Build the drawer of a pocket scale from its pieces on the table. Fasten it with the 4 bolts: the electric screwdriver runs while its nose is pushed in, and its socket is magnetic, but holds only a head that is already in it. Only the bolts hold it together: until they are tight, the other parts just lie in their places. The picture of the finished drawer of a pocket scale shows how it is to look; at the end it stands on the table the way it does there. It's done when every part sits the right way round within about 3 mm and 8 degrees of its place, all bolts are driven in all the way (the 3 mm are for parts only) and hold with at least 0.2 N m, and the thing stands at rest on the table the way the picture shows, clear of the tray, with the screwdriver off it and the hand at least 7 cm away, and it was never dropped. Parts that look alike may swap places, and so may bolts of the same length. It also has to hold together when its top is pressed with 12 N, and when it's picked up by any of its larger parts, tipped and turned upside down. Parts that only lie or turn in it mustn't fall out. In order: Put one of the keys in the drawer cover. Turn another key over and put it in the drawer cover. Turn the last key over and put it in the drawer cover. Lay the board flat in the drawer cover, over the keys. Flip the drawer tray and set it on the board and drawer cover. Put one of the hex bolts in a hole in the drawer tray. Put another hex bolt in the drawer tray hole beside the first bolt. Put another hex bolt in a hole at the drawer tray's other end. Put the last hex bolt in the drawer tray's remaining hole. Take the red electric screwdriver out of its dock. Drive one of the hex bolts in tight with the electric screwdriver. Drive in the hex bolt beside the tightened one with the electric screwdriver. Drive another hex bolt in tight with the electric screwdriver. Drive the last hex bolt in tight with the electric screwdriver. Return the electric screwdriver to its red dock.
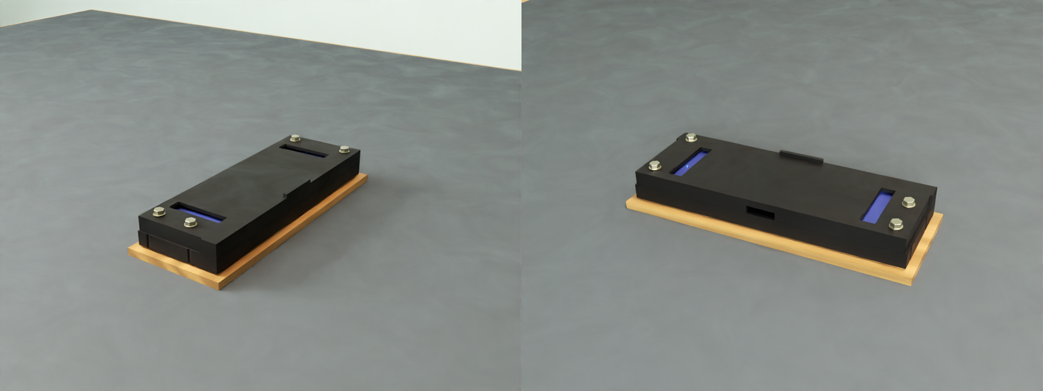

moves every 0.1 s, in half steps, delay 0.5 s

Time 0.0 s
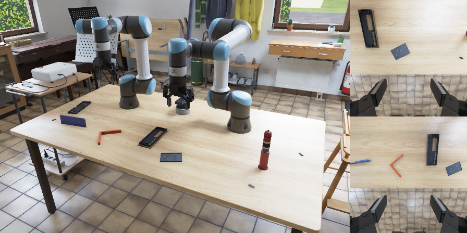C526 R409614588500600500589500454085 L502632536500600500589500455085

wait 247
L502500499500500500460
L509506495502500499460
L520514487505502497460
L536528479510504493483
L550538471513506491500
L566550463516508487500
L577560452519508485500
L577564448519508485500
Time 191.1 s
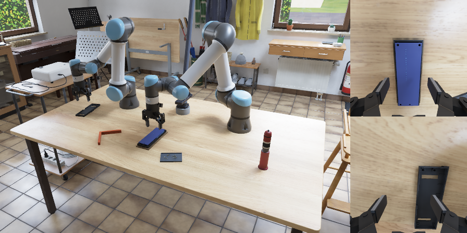C526 R328695713504600499596496472086 L465691600500600500589500455077

hold
hold
hold
hold
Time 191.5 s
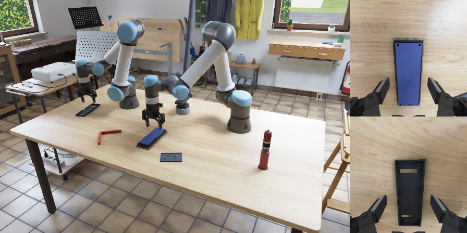C526 R338695706503600499595496470086 L465691600500600500589500455077

hold
hold
hold
hold
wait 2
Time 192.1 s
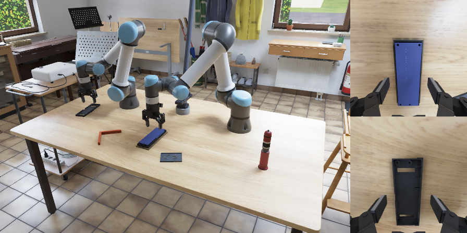C526 R339695706504600499595496470086 L465691599500600500589500455077

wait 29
R500502500
R498508501
R498516501
R497524499
R499528498
R502532499
R502528499
R500522500
R500514500
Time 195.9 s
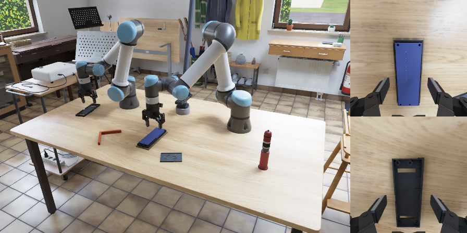C526 R338697706504600499595496470086 L465691600500600500589500455077

R498508501
R498504501
hold
hold
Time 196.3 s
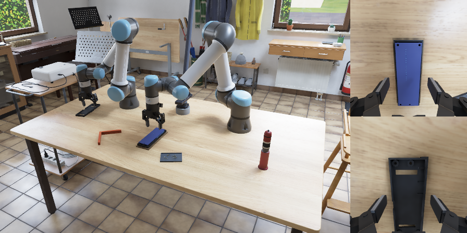C526 R338703706504600499595495470086 L465691600500600500589500455077

R500500500500500500481
hold
hold
hold
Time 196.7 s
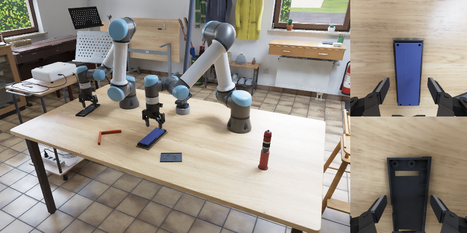C526 R338705706504600499595496470086 L465691600500600500589500455077

hold
R500500500500500500494
hold
hold
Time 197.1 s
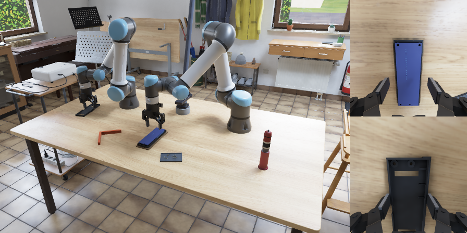C526 R338705706504600499595496470071 L465691600500600500589500455077

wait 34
L500498500500500500509
R500494500 L496494500496502502500
R498488501 L489490501494502506500
R498476501 L483482502487504509500
R501466502 L477474503482506514500
R503454494503502496500 L467466506476508519500
R510450481506502494500 L461464507473508521500
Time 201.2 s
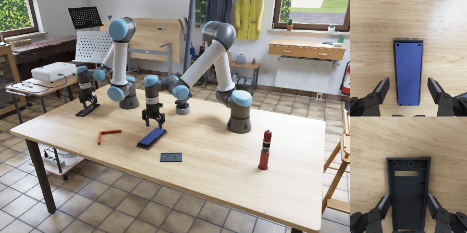C526 R338705706504600499595495470071 L465690599500600499589500455085

R518448466513502491500 L458460506471508522500
R525450453518504488500 L458458506469510523500
R535456438523504483500 L460456505469510523500
R541460428528504481500 L460456505469508523500
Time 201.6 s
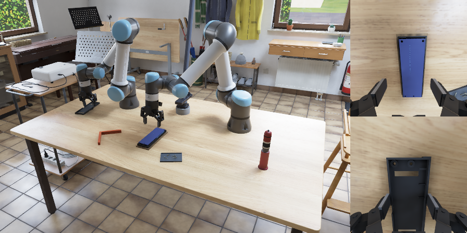C526 R338700706504600499595496470071 L462687600493599491588502452085

R546462424532506479500 L457458505469508523500
R546462424530506480500 L457462505469510523500
R546460424529506478500 L455462506469510523500
R546462421531508477500 L456460507469510523500
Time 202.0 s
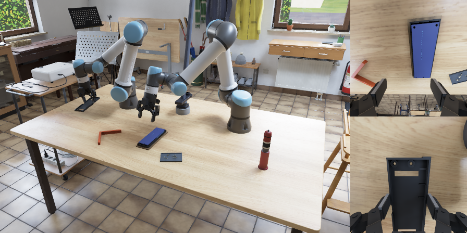C526 R342689700509599508594494467071 L453678601476593472584505446085

R545462422531508477500 L457460509469510523500
R541462424531506477500 L459460508469510523500
R540462422531508477500 L458460506469510523500
R543462418532508479500 L456460503469508523500
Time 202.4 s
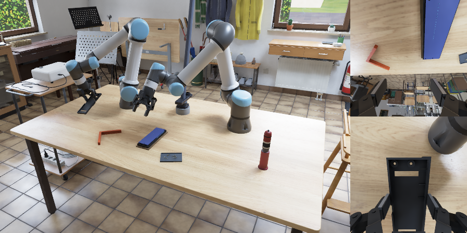C526 R351680684522593529592490462071 L444669602459579454579505439085

R544464420532508479500 L456468498475508520500
R542466421531508477500 L455480492480506517500
R544470420533508476500 L458492486484504513500
R544472417533508478500 L465504480489504508500
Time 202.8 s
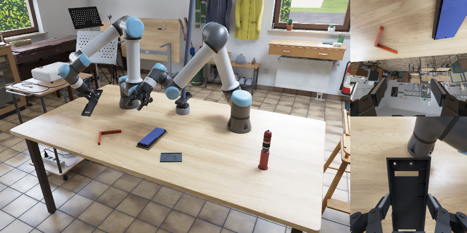C526 R362670665538578550588486455071 L433658604442557441573503431085

R544476416533508478500 L474508480
R542480417533508478500 L483508484
R545484417533508478500 L493504490
R546484417533508478500
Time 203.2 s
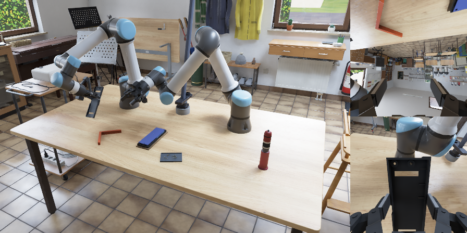C526 R371662648550559563584485447071 L424652604433539437569501428085

R546484417533510478500
R544486420533510478500
R544488420533508478500
R544486420533508478500
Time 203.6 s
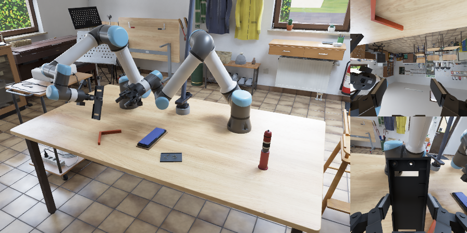C526 R379657633559538572580487441071 L419653600431535436568500427085

R545484419536508479500
R543484423534508479500
R540484431532508479500
R540482443528506481500
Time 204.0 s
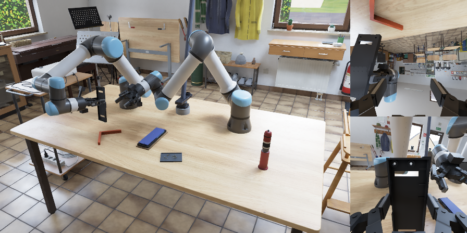C526 R390652613567508574575491434071 L419653600431535436568500427085

R537484462522506486500
R533488480516504492500
R524494494509504495500
R518498504 L498500501
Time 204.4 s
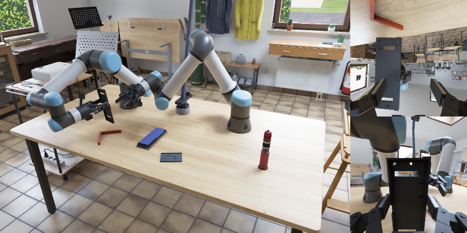C526 R399648596569482570571496429071 L419653600431535436568500427085

R508498507
R504500503500500500500 L500500500
R500500500
hold
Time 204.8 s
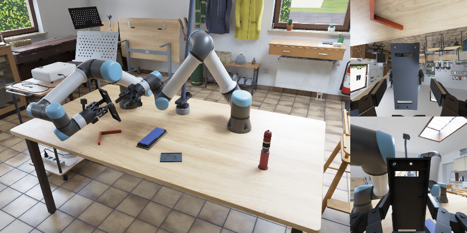C526 R406645589569468565569500427071 L419653600431535436568500427085

hold
hold
hold
hold
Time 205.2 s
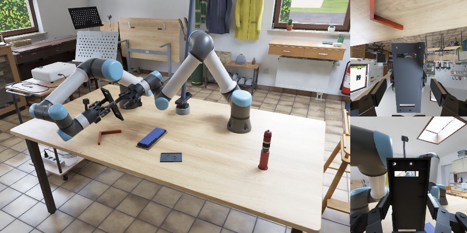C526 R408644590569466564568501427071 L419653600431535436568500427085

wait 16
L498502496
L493504495
L488508490
L482510487
L478510484501500502500
L480508483
L484508483
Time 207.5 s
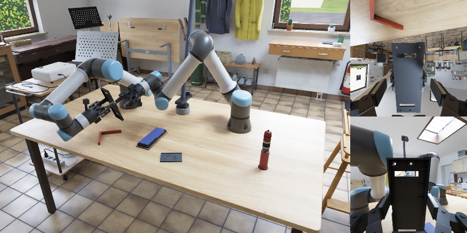C526 R408644590569466564568501427071 L419654600431535436568500427085

L490506490
L495504496
hold
hold
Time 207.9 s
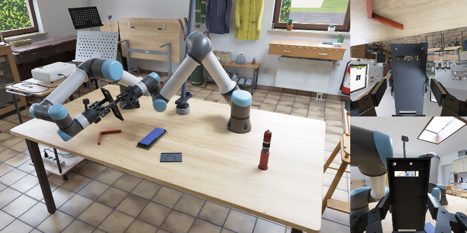C526 R408644590569466564568501427071 L415656597431535436568501427085

L500500500500500500481
hold
hold
hold
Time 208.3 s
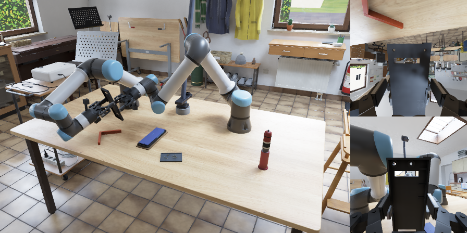C526 R408644590569466564568501427071 L413657595431535436568501427085

hold
L498500501500500500494
hold
hold
